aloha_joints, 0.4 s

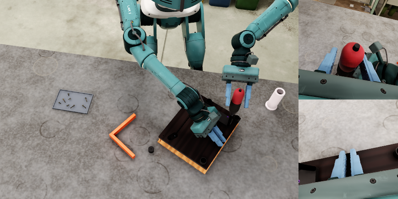R joints 81 0 -88 36 -83 34 -19, 715 68 825, 53 56 -63, 73 -68 1, 11. L joints 115 31 -115 93 -128 43 72, 659 102 987, 85 -19 -50, -24 -97 -4, 49. Torso joints 262. Base. Camera 1154 -239 1830, -54 6 -84, 10 100 0
[2.001, 0.543, -2.004, 1.631, -2.241, 0.747, 1.258, 0.44, 1.412, 0.003, -1.535, 0.635, -1.455, 0.599, -0.328, 0.10, 0.262, 0.000, 0.000, 0.000]

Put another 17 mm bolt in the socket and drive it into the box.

[2.029, 0.538, -1.985, 1.616, -2.203, 0.761, 1.214, 0.44, 1.383, -0.043, -1.534, 0.545, -1.439, 0.637, -0.385, 0.10, 0.260, 0.000, 0.000, 0.000]
